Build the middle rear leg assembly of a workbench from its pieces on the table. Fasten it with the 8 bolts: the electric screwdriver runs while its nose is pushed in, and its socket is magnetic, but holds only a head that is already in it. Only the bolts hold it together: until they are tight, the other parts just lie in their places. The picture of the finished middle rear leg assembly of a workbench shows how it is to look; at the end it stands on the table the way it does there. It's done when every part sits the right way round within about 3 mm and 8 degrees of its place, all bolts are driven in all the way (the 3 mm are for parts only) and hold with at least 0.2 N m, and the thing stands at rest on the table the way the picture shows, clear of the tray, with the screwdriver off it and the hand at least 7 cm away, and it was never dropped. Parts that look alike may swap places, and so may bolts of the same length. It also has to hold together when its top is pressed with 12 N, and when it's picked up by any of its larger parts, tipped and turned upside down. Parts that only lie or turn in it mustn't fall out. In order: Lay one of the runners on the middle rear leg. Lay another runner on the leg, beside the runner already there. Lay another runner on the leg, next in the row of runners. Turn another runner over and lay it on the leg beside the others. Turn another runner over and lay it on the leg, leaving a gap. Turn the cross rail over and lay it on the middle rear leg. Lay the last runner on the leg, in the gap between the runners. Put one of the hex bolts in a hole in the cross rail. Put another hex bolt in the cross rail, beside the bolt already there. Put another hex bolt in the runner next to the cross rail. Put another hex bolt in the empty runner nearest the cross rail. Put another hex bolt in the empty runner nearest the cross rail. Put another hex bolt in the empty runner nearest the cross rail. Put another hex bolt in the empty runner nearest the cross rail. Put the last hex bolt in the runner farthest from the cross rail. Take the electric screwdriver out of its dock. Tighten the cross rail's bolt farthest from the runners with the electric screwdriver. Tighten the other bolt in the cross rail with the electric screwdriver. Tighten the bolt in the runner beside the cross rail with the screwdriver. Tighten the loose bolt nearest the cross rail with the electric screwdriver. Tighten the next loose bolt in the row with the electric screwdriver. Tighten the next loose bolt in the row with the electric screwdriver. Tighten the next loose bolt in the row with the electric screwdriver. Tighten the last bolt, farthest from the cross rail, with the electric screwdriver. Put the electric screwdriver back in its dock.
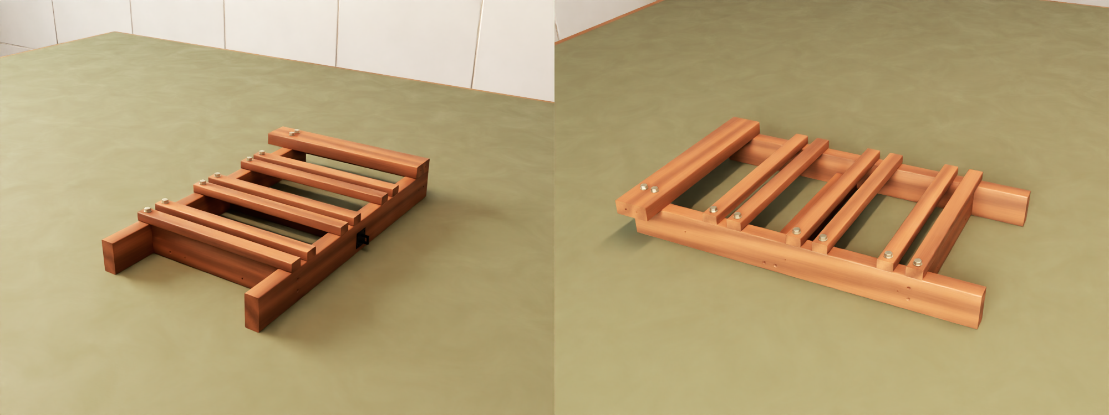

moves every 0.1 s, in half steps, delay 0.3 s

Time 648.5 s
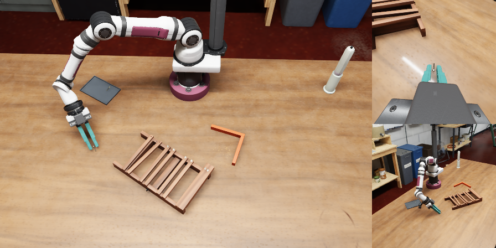C557 R411771404532575442412500452013

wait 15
R500500500500500500495
hold
hold
hold
R500500500500500500497
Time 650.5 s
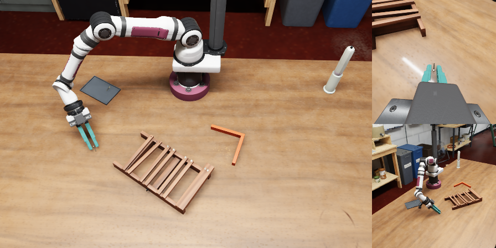C557 R411771404532574441412500452013

hold
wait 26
R500496500
R499488501
R500472500
R501456501
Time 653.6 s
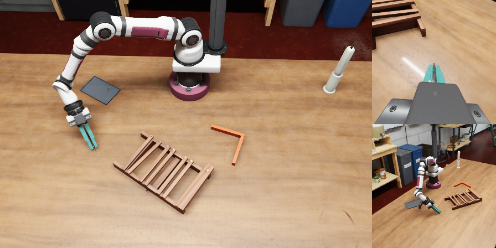C557 R411771404532574441412500452006

R506442500501500501500
R507436499503500503500
R523444497510496510500
R542458494517494520500
R562476494526492528500
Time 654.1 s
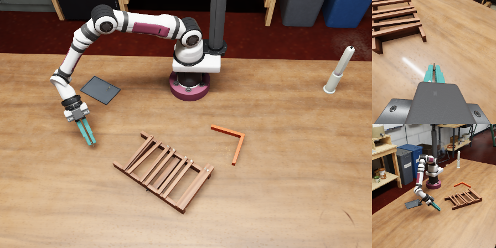C557 R412762404531575442412499452006

R578492495533490535500
R582500497537490536500
R579504497537490534500
R571504497533490529500
R559502497528490525500
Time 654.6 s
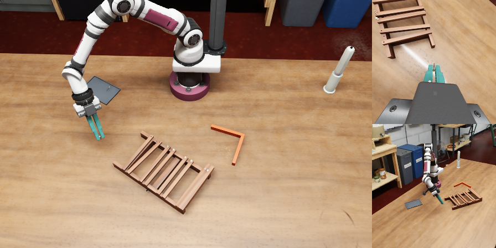C557 R424752404516589458416490447006

R555502495526490522500
R554500497524492521500
R558500495528492522500
R564500495534492525500
R571500494538490529500
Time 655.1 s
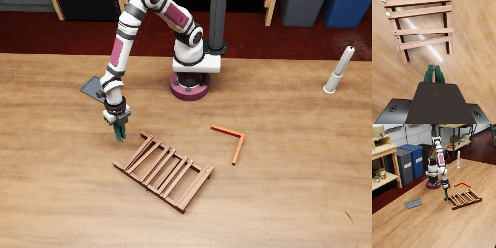C557 R442753403492599485424484436006

R578500492543490531500
R583500495546490534500
R585500497545490531500
R575504498540492525500
R559510500531496517500
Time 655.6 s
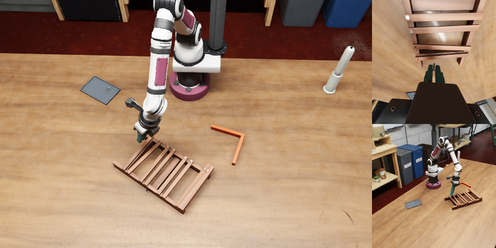C557 R460752401466593515434488426006

R537516500521498510500
R518520501
R507518501504500499500
R501512501
hold
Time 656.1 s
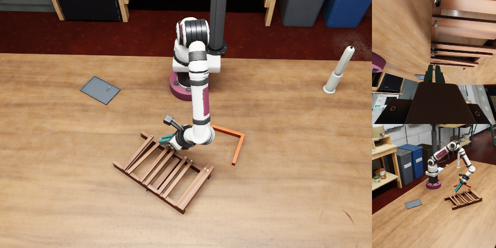C557 R477753400445574538441498419006

R500502500
hold
hold
hold
hold
hold
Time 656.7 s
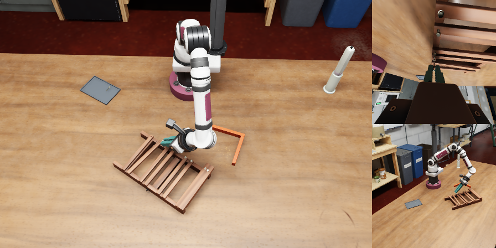C557 R478756400446574540441500419006

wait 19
R499500501
R496502504
R493502507
R489502511
R486502511
R487502510
R492502506
R494500503
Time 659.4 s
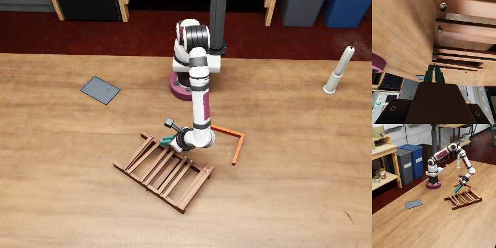C557 R476756402446574540441500419006

hold
hold
hold
hold
hold
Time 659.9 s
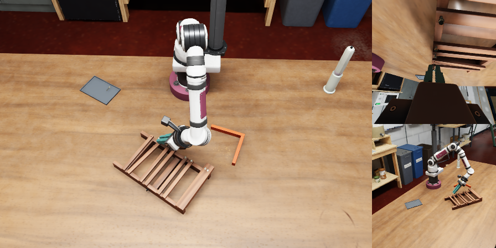C557 R474756403446574540441500419006

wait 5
R500502500
hold
R500504500
R500504500
R500504500
R500504500
R500504500
R500504500
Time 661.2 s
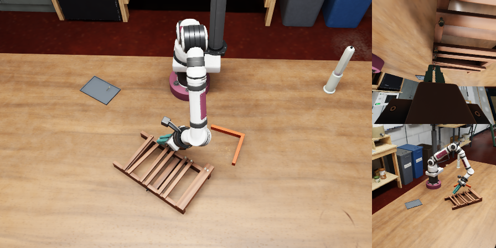C557 R474757403446574540441500419006

R500504500
R500504500
hold
R500504500
R500504500
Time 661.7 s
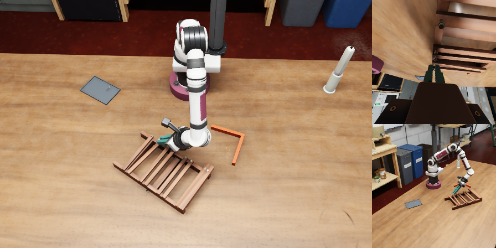C557 R474758403446574540441500419006

R500504500
R500504500
hold
hold
hold
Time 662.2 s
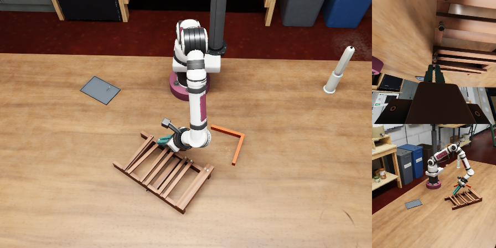C557 R474759403446574540441500419006

hold
hold
hold
hold
hold
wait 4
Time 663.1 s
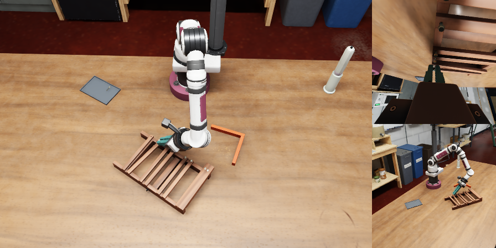C557 R474760403446574540441500419006

R499498501
R497498503
R496500504
R492500506
R492500506
R492500506
R492500506
R493502504
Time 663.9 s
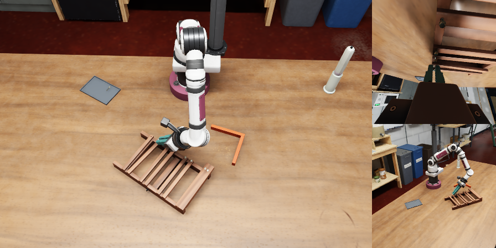C557 R473760404446574540441500419006

R497504503
R499504501
R499504501
hold
R500500500
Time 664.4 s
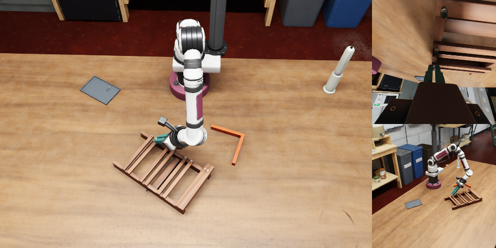C557 R471760406446574540441500419006

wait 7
R500500500500500500506
hold
hold
hold
hold
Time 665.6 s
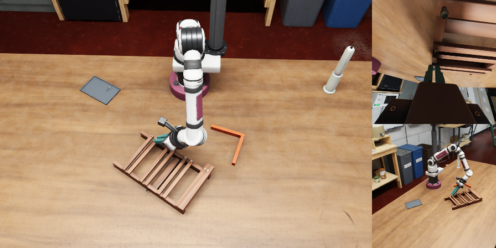C557 R471760406446574540441500419006

hold
hold
hold
hold
hold
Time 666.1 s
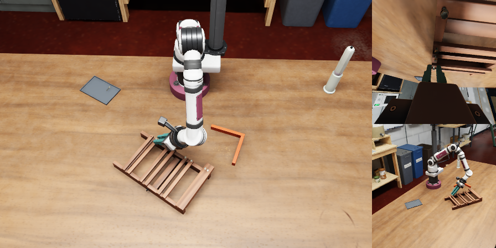C557 R471760406446574540441500419012

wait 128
R500498500
R500490500
R499482501
R493476507494504500500
R483472514490510501500
R468476527483516500500
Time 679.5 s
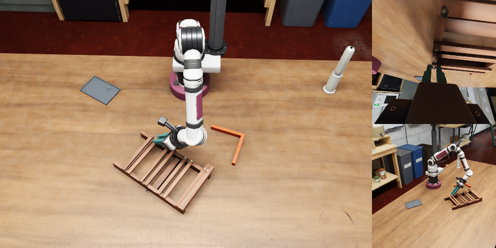C557 R471760406446574540441500419012

R452486540479522499504
R441494549475528500500
R437500553472532500500
R438502554472534497500
R442502556472534497497
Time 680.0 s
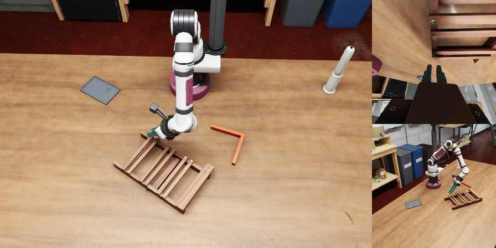C557 R464754411451579536432491427012

R444502557473534499500
R444502560475536497500
R445502561476536496500
R448500564479536496500
R451502570480536494500
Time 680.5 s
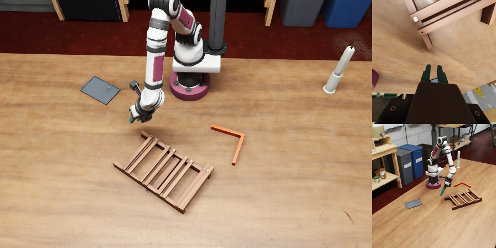C557 R449755426463589527414478455014

R452504571480536494500
R451504570482538493500
R450502568483538492500
R451500570483538492500
R454500572484538490500
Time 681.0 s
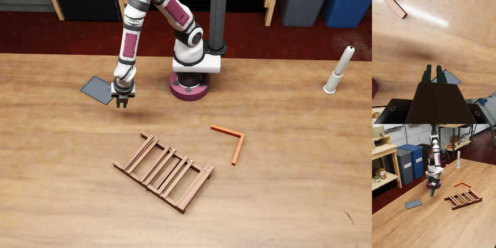C557 R435756443477596517403478491013

R457502575486540489500
R460504575489538489500
R465502570490534490500
R472498560491530492500
R482498541496522493500
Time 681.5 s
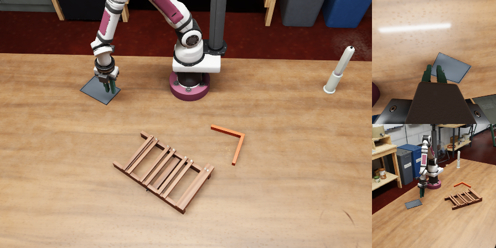C557 R423756462491599507405490529013

R490500524499514496500
R494502511
hold
R500500500
hold
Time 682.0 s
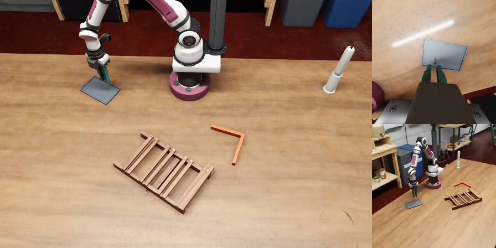C557 R417756475500600500414500551013

hold
hold
hold
hold
hold
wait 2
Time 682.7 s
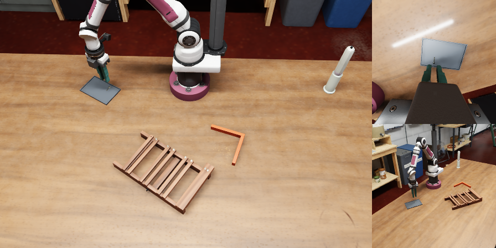C557 R417756475500600501414499551013

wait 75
R501504501
R501510504
R501522504
R503534506
R504540507
R504542507
R503536506500500500500
R501528504
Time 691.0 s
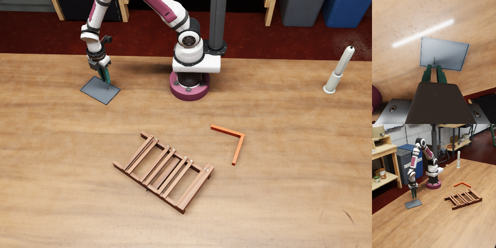C557 R417761476500600501414500551013

R501518501
R500512500
R500508500
R500506500
hold
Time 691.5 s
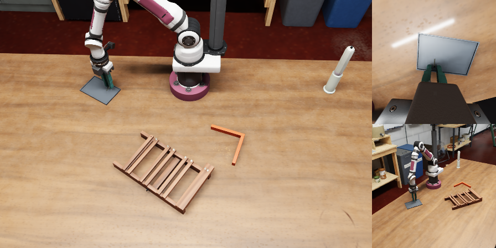C557 R418770478500600501414500551013

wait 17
R500500500500500500495
hold
hold
R500500500500500500497
hold
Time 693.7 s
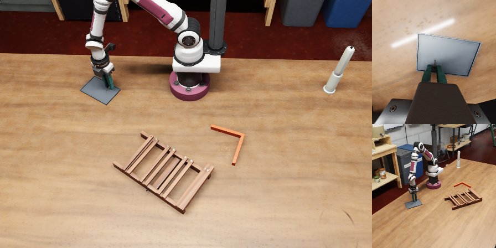C557 R418771477500600501414500551013

hold
R500500500500500500497
hold
hold
hold
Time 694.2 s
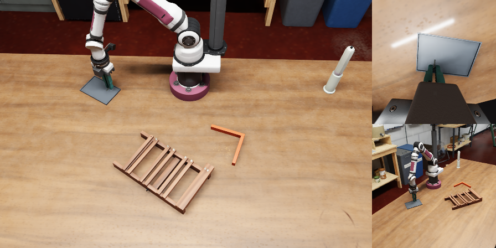C557 R418771477500600501414500551006

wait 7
R500498500
R499490499
R496480499
R490468496500496500500
R479464487499488499500
R460470475499480499500
R440480464500470500500
R426490452500462500500
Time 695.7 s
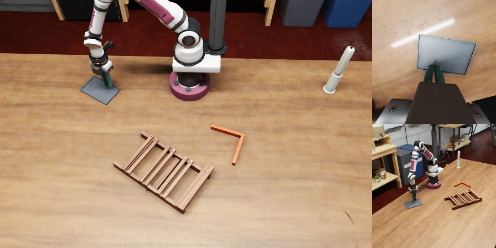C557 R417767477500600501414500550006

R418500447500458500500
R419506445499458501500
R428512451499462501500
R443522464499472501500
R462530476497482503500
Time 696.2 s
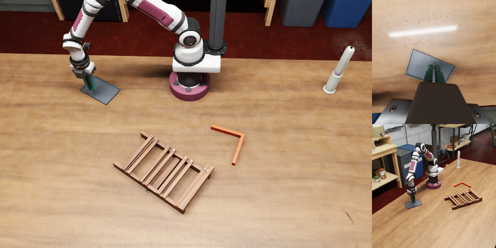C557 R401762467501600501403501524006

R479534487499490504500
R490532496
R497522500
R499514499
R500508500
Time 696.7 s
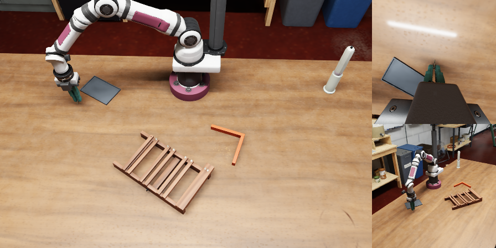C557 R388768459501600501400501501006

R500504500
hold
R500502500500500500507
hold
hold
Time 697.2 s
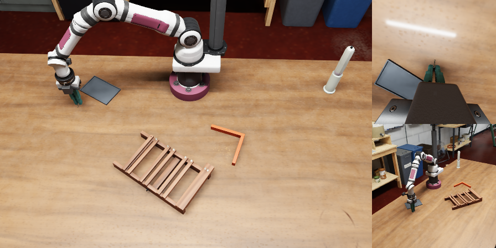C557 R388772458500600501400500501006

hold
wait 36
R499500501497500500500
R499498499492500500500
R499498499483500500500
R500498497475500500500
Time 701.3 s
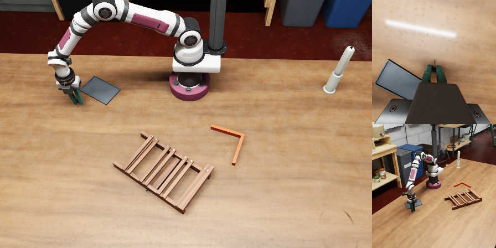C557 R388772458500600500400500501013

R501498496466500500500
R503498494460500500500
R500498494458502500500
R500496494458502500500
R499496496458500500500
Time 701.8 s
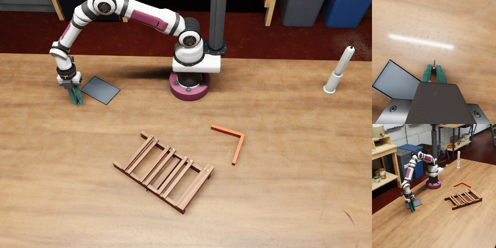C557 R388772458500598479400500501013

R499496496459500502500
R499496499465502502500
R499498499473502502500
R500500500480500500500
R500502500489500500500
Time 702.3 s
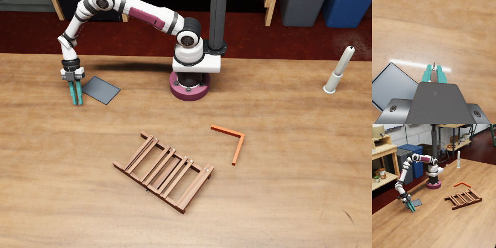C557 R387771456499583444400500502013

R500502500494500500500
R500502500497500500500
hold
hold
hold
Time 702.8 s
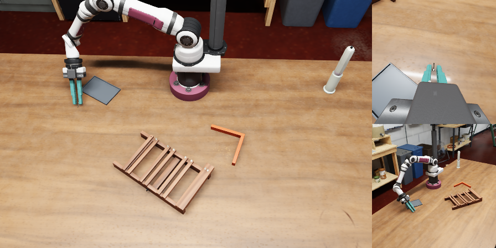C557 R387771456499575434400500502013

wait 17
R501502499
hold
hold
hold
hold
hold
hold
hold
hold
hold
hold
hold
R503502500
R504502499
hold
hold
hold
hold
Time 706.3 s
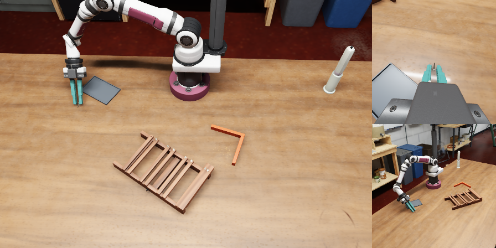C557 R388771456498575433400500502013

hold
hold
hold
hold
R500502500500500500495
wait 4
R501502499500500500497
hold
hold
R501502499500500500497
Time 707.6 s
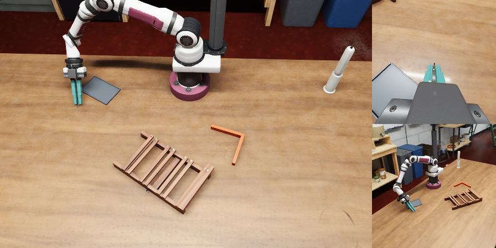C557 R388771456499575433400500502007

hold
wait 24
R500494497
R500484497
R500466500
R501450501
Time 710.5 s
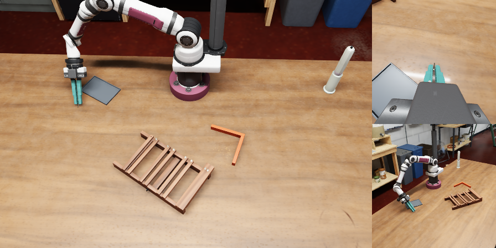C557 R388771456498575433400500502006

R504438499500500497500
R511434494500504492500
R521446487501512482500
R534462477503518472500
R548480469507526462500
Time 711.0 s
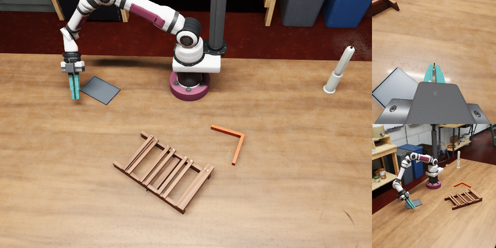C557 R388761456498575434400500503006

R558492464510532453500
R565500460511536449500
R568502460512538448500
R568502460514540449500
R569500461515540448500
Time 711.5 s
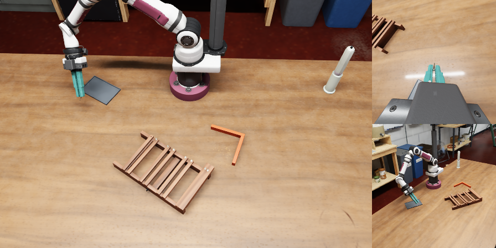C557 R399752450506578437406526523006

R570500460517540449500
R570500457518540450500
R568502457521540450500
R565502460522538452500
R566500458522538452500
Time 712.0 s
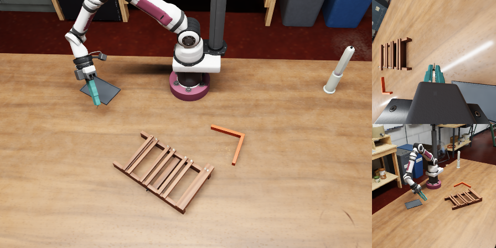C557 R417751439520580443442556559006

R569498458524540453500
R568498460527540453500
R565498460528540455500
R566498461529540456500
R568500460531540457500
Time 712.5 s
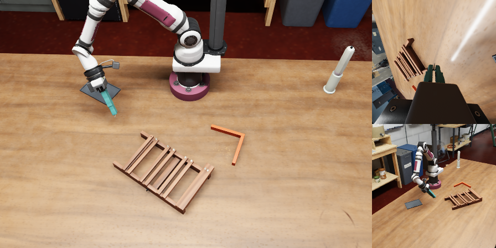C557 R434751428534579450494555583006

R566500461532538459500
R563502464529536462500
R552508470525530469500
R539514477520522477500
R524516487511512486500
